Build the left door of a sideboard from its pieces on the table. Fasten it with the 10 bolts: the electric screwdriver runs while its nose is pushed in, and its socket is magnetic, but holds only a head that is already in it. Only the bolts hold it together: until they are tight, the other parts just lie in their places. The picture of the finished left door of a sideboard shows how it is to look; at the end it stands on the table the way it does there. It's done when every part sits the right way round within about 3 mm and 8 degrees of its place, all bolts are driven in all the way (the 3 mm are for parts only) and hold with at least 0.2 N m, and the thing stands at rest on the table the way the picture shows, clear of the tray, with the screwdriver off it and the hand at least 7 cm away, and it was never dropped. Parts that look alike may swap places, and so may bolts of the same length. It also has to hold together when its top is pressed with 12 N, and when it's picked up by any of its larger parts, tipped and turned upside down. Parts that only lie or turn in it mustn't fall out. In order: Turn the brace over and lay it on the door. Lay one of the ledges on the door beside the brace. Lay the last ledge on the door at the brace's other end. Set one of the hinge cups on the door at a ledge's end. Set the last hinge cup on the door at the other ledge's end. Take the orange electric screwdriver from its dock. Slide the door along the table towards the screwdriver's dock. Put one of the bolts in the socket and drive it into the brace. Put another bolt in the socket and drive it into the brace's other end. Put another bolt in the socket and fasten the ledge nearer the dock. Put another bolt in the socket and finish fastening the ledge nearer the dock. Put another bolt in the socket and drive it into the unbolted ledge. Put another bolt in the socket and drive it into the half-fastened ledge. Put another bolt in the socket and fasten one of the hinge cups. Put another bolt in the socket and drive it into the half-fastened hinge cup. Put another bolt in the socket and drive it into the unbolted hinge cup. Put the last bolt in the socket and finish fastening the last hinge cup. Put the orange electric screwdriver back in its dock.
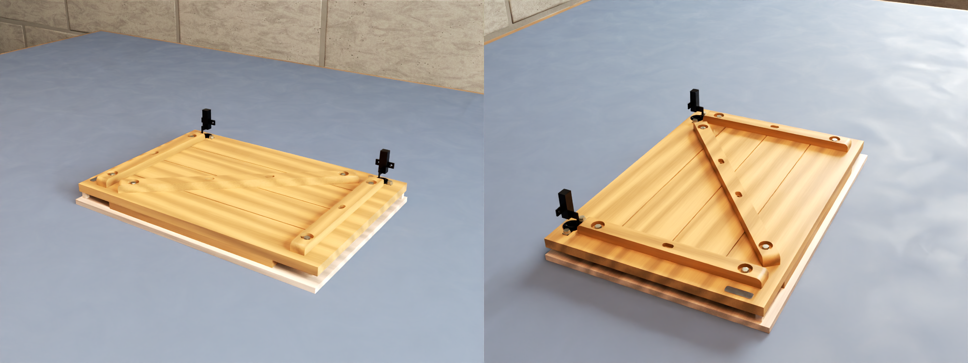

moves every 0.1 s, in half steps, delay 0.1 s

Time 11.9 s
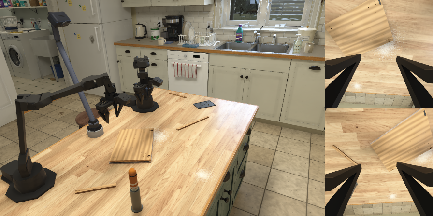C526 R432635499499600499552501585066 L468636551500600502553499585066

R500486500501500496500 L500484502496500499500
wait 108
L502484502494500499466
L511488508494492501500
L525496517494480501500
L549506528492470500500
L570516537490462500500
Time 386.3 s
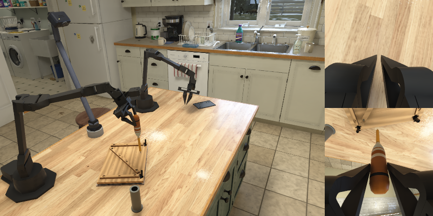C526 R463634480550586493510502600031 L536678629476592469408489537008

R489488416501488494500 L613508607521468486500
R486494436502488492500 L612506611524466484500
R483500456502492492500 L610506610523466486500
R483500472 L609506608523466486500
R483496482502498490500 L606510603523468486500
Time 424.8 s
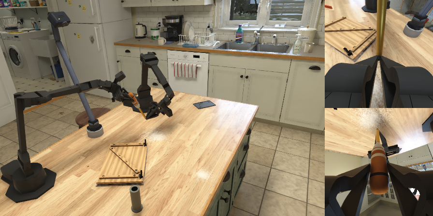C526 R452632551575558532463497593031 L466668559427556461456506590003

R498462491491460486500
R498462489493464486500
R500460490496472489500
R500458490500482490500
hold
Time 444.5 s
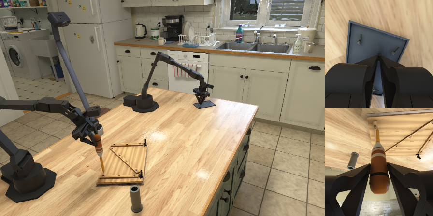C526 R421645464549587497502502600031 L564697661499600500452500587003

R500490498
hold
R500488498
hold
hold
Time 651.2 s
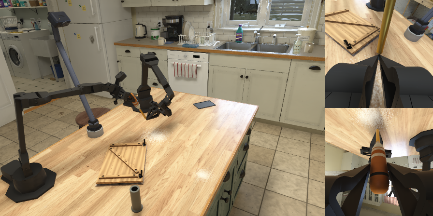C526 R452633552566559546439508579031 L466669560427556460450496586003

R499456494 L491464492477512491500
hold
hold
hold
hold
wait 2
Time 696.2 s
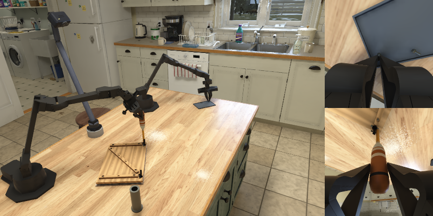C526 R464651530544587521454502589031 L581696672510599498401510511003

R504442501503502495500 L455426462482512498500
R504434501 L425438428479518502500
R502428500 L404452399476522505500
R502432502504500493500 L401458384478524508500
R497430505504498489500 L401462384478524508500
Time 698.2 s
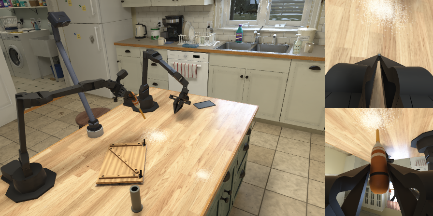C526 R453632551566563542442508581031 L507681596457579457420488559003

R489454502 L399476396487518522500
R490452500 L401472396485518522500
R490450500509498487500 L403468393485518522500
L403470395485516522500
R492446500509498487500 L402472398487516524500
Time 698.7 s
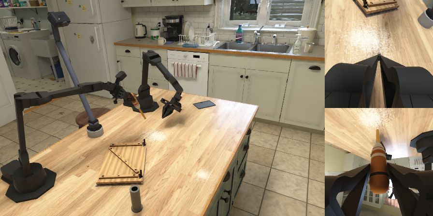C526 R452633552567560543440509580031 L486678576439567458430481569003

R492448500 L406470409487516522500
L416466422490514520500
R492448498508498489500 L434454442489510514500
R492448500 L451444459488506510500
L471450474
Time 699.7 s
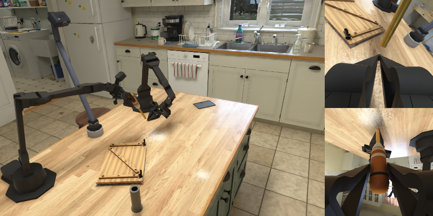C526 R452634552567560544440509579031 L468672561426555461441475577003

hold
R498452498
hold
hold
hold
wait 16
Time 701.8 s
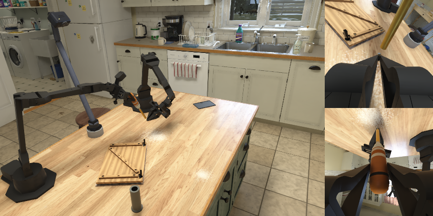C526 R452633552567559545440509579031 L467671561426555461441476577003

L502470492493500496490
L502468492
L502464492
L502462492
L500462492
L500464492
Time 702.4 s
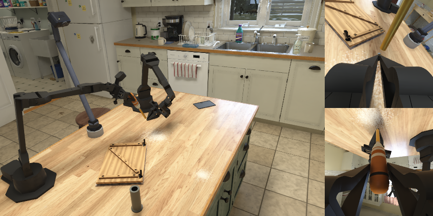C526 R452633552567559545440509579031 L467670561426555460441476577002

L498464491
L498464491
hold
L499466494
L501466494
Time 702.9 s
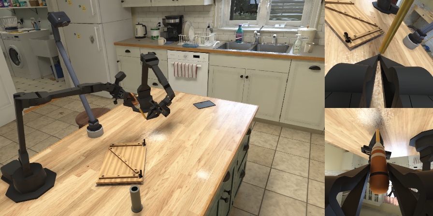C526 R452633552567559545440509579031 L467669561426555461441475577002

L501466494
L502466492
hold
hold
L500468492
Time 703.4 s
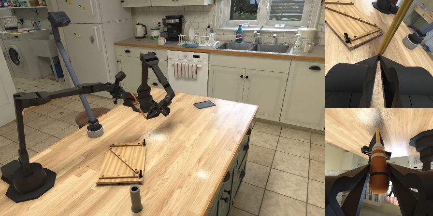C526 R452633552567559545440509579031 L467668561427555461441475577002

R499454494
R500454492 L498468491
R502454490 L496468491
R503454486 L494468489
R505454485 L494468489489504496500
R503456484 L494466489481508492500
R506456483 L494468491474514489500
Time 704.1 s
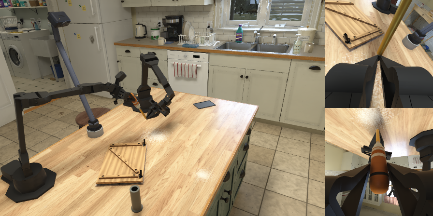C526 R453633552567559545439508579031 L466668560426555461441476577002

L494468491466520485500
R505456485 L492466490463522482500
R503456486 L493464493461522482500
R502456488 L493464493465520483500
R502456492 L493464493470516486500
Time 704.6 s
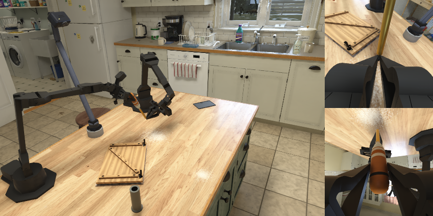C526 R452633552567559546439507579031 L466668560427555461452498588002

R499458494 L495464493477512491500
hold
hold
hold
hold
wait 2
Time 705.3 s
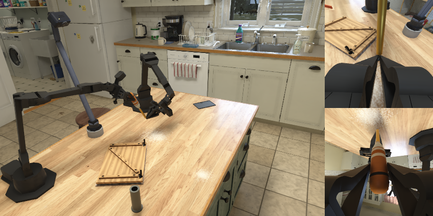C526 R452633552567558546439508579031 L466668560426555461456505590002

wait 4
R502462492504502493500
R501476496505508497500 L497466495
R500486498508516500500
R502482500514526501500
R502476500516534501500 L497468495492500498500
R502476502518538502500 L497468495
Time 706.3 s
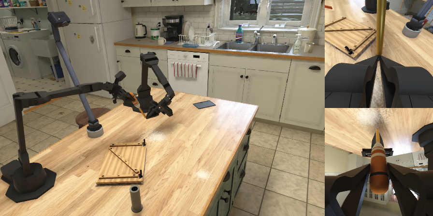C526 R452632552571558540451500587031 L466668561426555461456505590002

R503474505516540501500
R503474505516540501500
R503472505516540501500 L497468493
R502474502518540502500
R502474502518542502500
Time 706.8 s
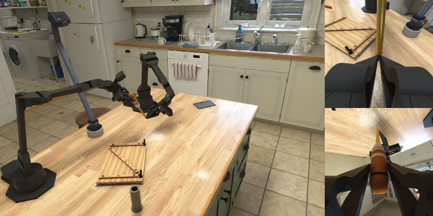C526 R453632551578558524480487597031 L466668561426555461456505590002

R502474500520542502500 L497466493
R502474500518540502500
R502474500520540502500 L496466491
R500476500520542504500
R500476500520542504500
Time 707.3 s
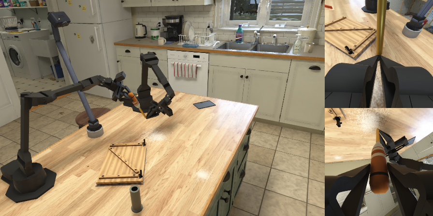C526 R453632551579561507511475596031 L466667561426555461456504590002

R498474500520540504500
R498474500516534501500
R498476500514526501500
R500476500509516498500
hold
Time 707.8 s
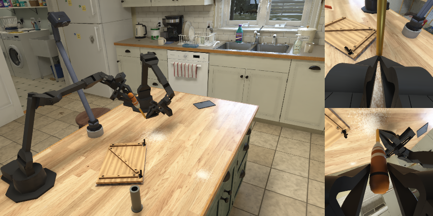C526 R452632551577564495534467588031 L466667560426555461456504590002

hold
hold
R502476500503500496500
hold
hold
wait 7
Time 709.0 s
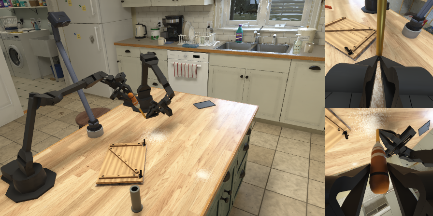C526 R452631551576564494535467588031 L466667560426555461456505590002

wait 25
L499470494491500496514
L501470494493500496513
hold
L503474495
hold
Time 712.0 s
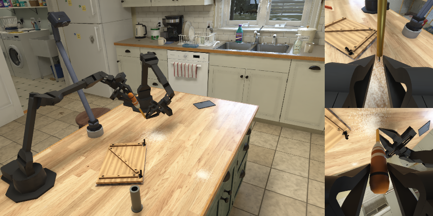C526 R452632551576565494535467588031 L466667560426555461456505590015

L506482501494500499500
L513496509498500500500
L521504517
L527510520500500502500
L527510518
L522506513
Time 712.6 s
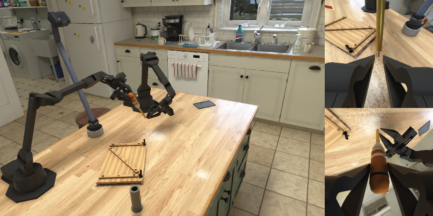C526 R452632551576565494535467588031 L469668563426555461456505590015

hold
L505498505500500500500
L502496502
hold
hold
hold
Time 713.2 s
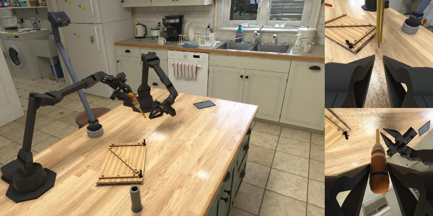C526 R452632551576565494535467588031 L471669564426555461456504590015

hold
hold
hold
hold
hold
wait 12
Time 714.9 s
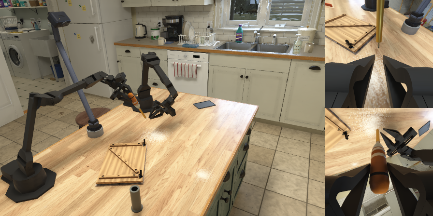C526 R452632551576565494535467588031 L471669564426555461456504590015

hold
hold
hold
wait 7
R506472491500498498500 L509486506502496498500
R513468478495498503500 L520478514507490495497
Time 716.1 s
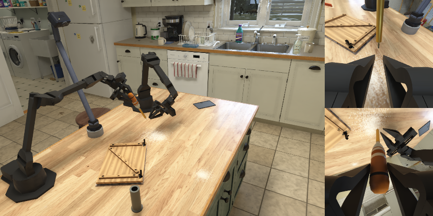C526 R452632551576565494535467588031 L471669564426555461456504590015

R522472460490496508500 L540476535514480491500
R528482440487496512500 L560476557521472488497
R527472420489494512500 L576486577528468485500
R520452402492494511500 L586496589529464486500
R516440391494492509500 L589502596531464486500
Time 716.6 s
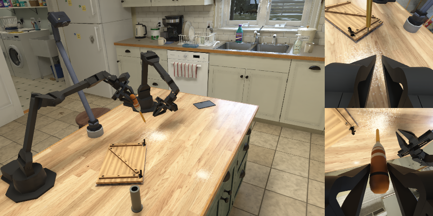C526 R456634543569572490533481592031 L481669574435565461443491581011

R513430384494490507500 L591502596531464488500
R517436385494490507500 L588502598531462488500
R521448388494488507500 L584500601531462490500
R518456391496488507500 L579500604531460488500
R512460390497488505500 L579500604531460488500
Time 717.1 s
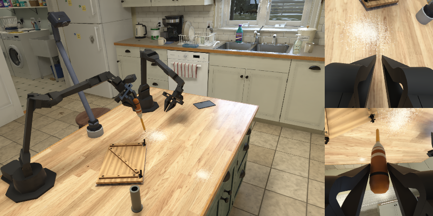C526 R461631521561578489526493596031 L498672594449578463422478559011

R508462389499488504500 L586496601531458488500
R508464389499486504500 L593494596529458486500
R509466387500486502500 L597498597529456486500
R509468384500486500500 L599502598529456486500
R507470385502486498500 L599506598529456486500
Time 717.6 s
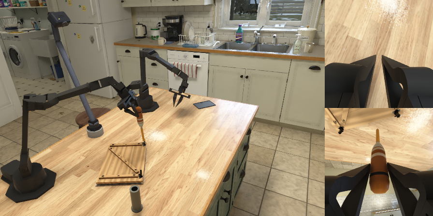C526 R465633499554584491516501599031 L515675614464588470408472527011

R504472391502486498500 L600510598529454488500
R498474398501486496500 L599512596529454488500
R494476407501486496500 L599510596529454488500
R492482421501488494500 L597510595529454486500
R489492434502488492500 L598510600529454486500
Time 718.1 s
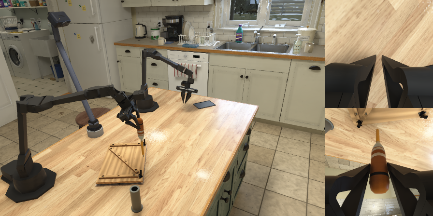C526 R467636480550587495506503600031 L531678632477595479404475493011

R489498453 L600510600528454485500
R488498469502494490500 L600508600528454485500
R488494481 L599510598528454485500
R487488485 L595514595528454485500
R490480490 L591518586526456485500
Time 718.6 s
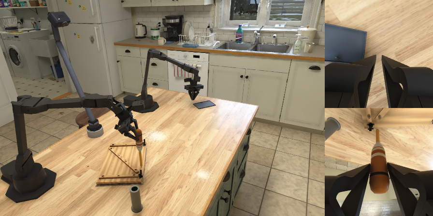C526 R465645469548588498500502600031 L550682654489599495412488453011

R493472493 L586522577524458484500
R497466495 L572524559521464486500
R499462496 L556524546519468488500
R499460496 L534522531514476491500
R499460494 L516520522509484494500
